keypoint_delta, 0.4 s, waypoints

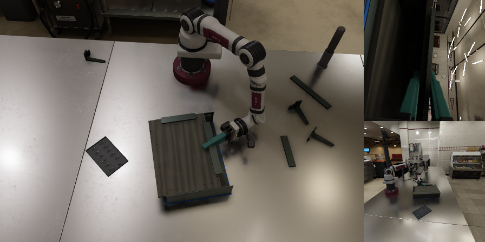R 83 1030 545, -84 1 -55, 0 -100 -1, 15. Camera 1108, 0 84 54, 100 0 0

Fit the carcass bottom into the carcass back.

R501493500499482499499513500
